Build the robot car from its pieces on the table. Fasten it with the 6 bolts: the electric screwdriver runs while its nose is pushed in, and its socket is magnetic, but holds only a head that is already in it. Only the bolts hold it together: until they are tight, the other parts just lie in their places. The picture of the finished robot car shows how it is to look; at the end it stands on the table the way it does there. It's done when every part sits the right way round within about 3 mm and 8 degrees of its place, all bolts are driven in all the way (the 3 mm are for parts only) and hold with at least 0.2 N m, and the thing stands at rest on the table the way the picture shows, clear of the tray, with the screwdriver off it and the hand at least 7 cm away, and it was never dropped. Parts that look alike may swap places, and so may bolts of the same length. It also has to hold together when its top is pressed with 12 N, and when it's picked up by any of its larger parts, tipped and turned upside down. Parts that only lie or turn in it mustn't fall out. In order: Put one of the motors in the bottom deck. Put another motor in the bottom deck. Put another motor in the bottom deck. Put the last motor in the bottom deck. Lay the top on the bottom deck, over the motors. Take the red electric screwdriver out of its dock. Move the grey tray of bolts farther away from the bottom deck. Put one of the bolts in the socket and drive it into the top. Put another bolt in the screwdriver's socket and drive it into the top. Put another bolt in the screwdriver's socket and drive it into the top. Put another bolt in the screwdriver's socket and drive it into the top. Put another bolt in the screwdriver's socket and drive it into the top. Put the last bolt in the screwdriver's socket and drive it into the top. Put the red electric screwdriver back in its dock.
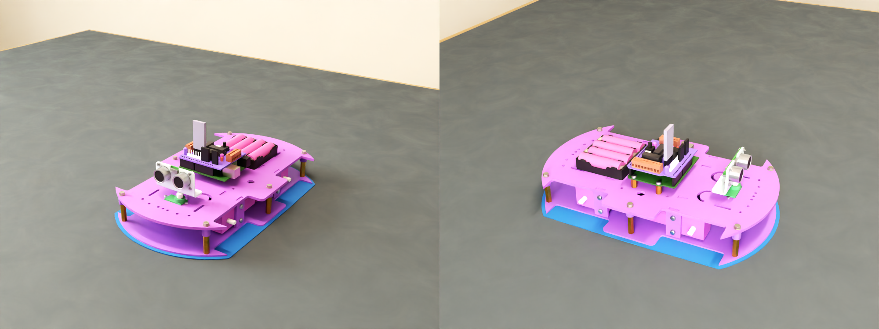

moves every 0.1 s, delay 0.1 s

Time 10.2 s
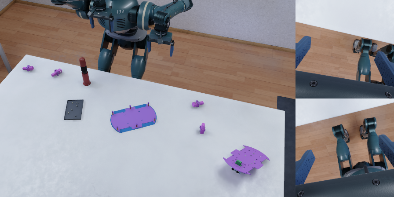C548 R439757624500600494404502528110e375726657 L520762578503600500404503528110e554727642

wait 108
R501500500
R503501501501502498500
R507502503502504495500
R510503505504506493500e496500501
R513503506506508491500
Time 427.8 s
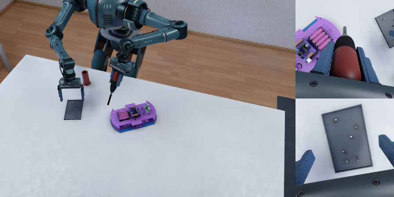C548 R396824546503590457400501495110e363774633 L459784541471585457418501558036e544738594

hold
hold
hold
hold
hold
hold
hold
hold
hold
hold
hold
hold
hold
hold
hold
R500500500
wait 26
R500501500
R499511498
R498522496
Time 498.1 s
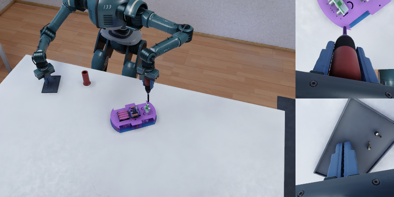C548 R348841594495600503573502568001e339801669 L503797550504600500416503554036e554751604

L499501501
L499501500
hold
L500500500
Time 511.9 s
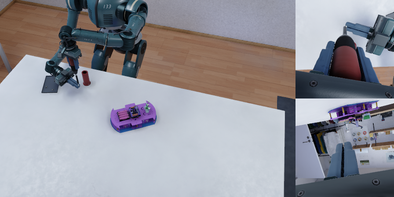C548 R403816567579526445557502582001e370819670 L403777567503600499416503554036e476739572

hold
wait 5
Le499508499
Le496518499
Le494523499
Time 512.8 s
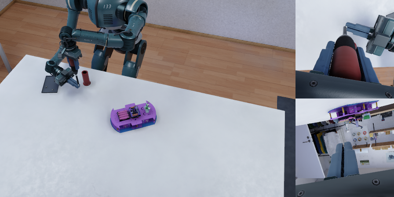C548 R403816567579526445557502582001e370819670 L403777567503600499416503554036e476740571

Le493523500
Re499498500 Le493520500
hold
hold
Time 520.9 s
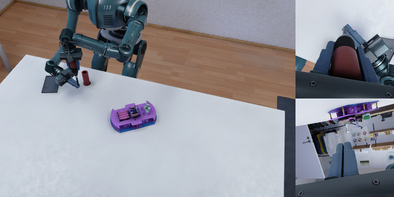C548 R403816567579526445557502582003e369820670 L402781568503600500400503502036e471759572

hold
hold
Le502496500
L500498501
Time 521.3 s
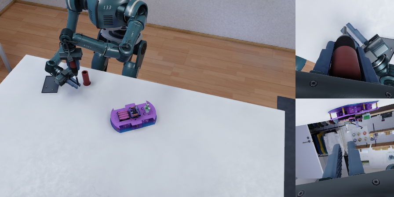C548 R402816567579527445557502582012e369819670 L402781568503600501400503502036e471758572

L501496501e503491499
Re500505500 L501495500
L500491499e502488498
Re500503499 L500491500
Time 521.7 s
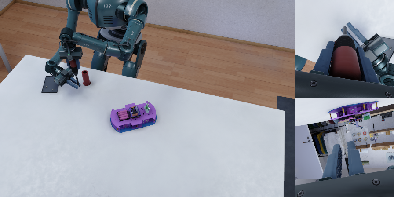C548 R403816567579526445557502582012e370819670 L402780568503600501400503502036e472756572

L500492500
hold
hold
hold
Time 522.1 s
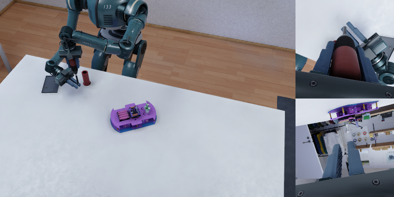C548 R403816567579526445557502582012e370819670 L402778568503600500400503502036e472752571

hold
hold
L500498500
hold
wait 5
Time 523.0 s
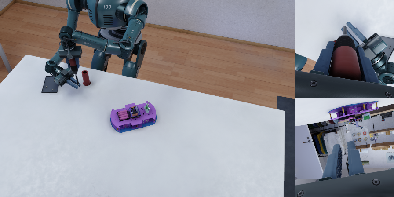C548 R403816567579526445557502582012e370819670 L402778568503600500400503502036e472752572

hold
hold
hold
hold
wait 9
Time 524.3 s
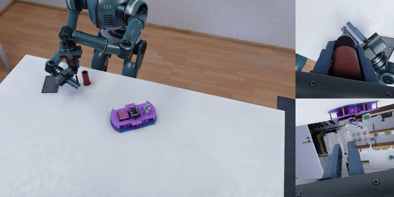C548 R403816567579526445557502582012e370819670 L402778568503600500400503502036e472752572

hold
hold
hold
hold
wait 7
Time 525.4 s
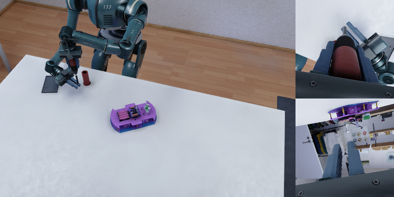C548 R403816567579526445557502582012e370819670 L402778568503600500400503502036e472752572

hold
hold
hold
hold
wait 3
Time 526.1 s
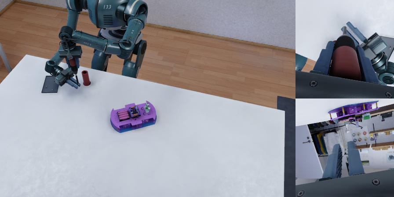C548 R403816567579526445557502582012e370819670 L402778568503600500400503502036e472752572

hold
hold
hold
hold
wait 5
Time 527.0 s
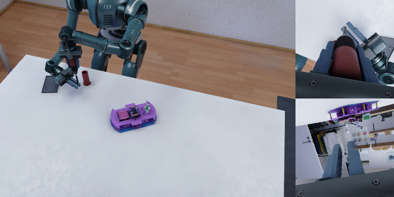C548 R403816567579526445557502582012e370819670 L402778568503600500400503502036e472752572

hold
hold
hold
hold
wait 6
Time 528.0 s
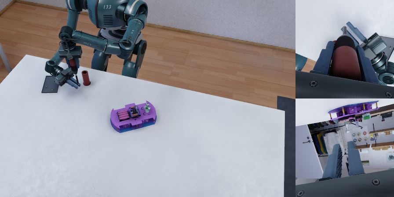C548 R403816567579526445557502582012e370819670 L402778568503600500400503502036e472752572

hold
hold
hold
hold
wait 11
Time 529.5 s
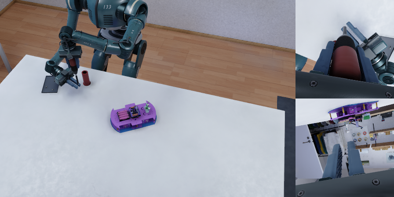C548 R403816567579526445557502582012e370819670 L402778568503600500400503502036e472752572

hold
hold
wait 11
R496499503 L503497497500501500500
R488497509499499501500 L509494491500503500500e510491498
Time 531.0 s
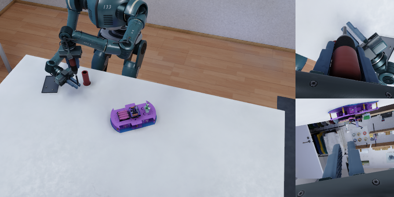C548 R403816567579526445557502582012e370819670 L402778568503600500400503502036e472752572

R485496512495496505500e488499506 L518494483500505500500e521483497
R492497510488492512500 L527499473500507500500e531479496
R501500506482488518500e489497495 L534504466500508500500e536480498
R507500502479486520500 L537505463500509500500e536483500
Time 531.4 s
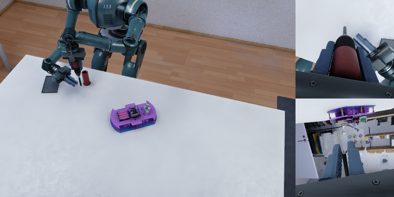C548 R398815571580529447552513585012e366818672 L409777561503600500400503509036e480747570

R508503502479486521500 L539508464500510500500
R506501501479485520500 L538506464500510500500
R505503502479484520500 L538508464500509500500
R504504502480484520500 L537507464500509500500e520502502
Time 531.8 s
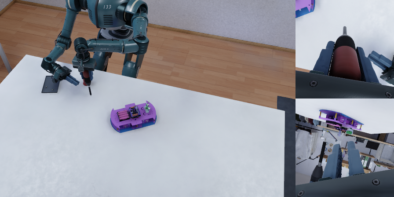C548 R402816572580538453524551583012e362816668 L425780545503600500403502523036e494744570

R504504503480484519500 L536506464500510500500
R503503503479483519500 L537505463499510500500
R501504502479482519500 L537506463499510499500
R499506503480481518500 L537506464500509499500
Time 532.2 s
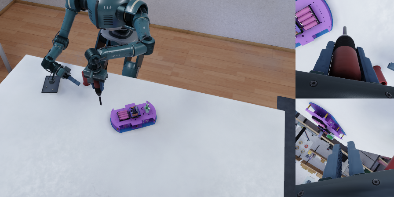C548 R403818574578549460482577561012e358812664 L443783527503600500407502538036e502746571

R498506503481480518500 L535506466500509500500e504499501
R497506503481480518500 L535505466499510500500
R497506503481480517500 L532507469499509500500
R495507503482479517500 L524514477500507500500
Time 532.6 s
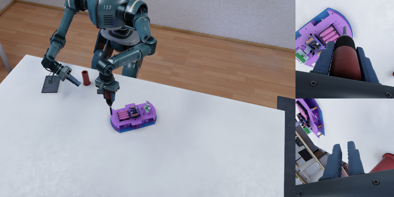C548 R403821575574558466452581533012e356809661 L456786514503600500413502549036e503746571

R493507503483478517500 L514517485
R491507503483477517500 L506515493499502499500
R490507504484476516500 L501509498
R489506504484476516500
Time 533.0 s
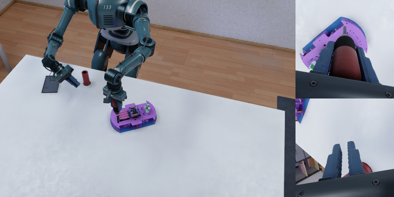C548 R399825577568568473428569493012e352805659 L463792507503600500416503554036e501748571

R488506504485476516500 L500500501
R487506504486475515500
R485506503486474515500
R484506503487473515500
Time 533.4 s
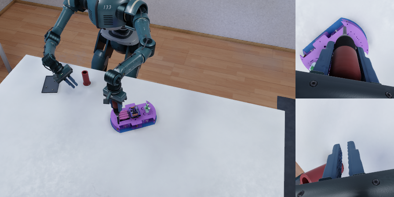C548 R393828578559578480424546453012e349800657 L463794507503600499416503555036e501749571

R482506504489473515500
R480504504490473515500
R479504504490472514500
R478503503491471514500
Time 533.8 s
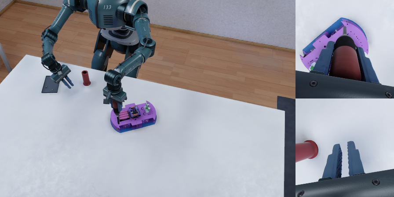C548 R385830579547587488443520421012e345795655 L463794507503600500416503554036e501749571

R476503504493471514500
R475502504494471514500
R475501504495471514500
R474500504496470514500
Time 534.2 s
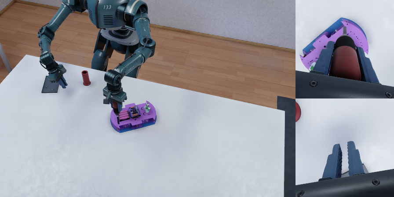C548 R375831580533594495479502402012e342790654 L463794507503600500416503554036e501749571

R473500505498470513500 L500499500
R472498505499471512500
R474500504500474511500
R478506503500479509500
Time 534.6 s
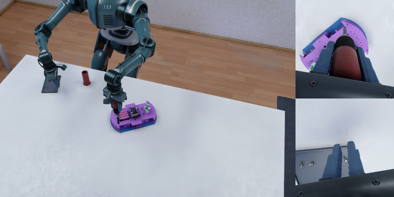C548 R362831582513599502527499404012e337784654 L463794507503600500416503554036e501749571

R485512502500486506500
R493514501500493503500
R498512501
R500506501
